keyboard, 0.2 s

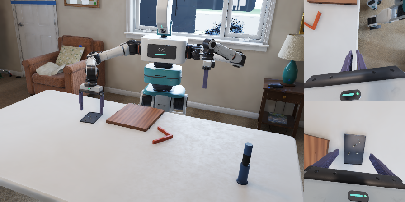R -362 713 1588, -4 100 -3, -96 -3 27, 126. L 342 532 1599, 0 100 0, 21 0 98, 16. Base. Camera 767, 1 37 93, 100 -3 0

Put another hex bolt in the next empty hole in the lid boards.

R> d6 r15 s1 k4 e9 j6 x40
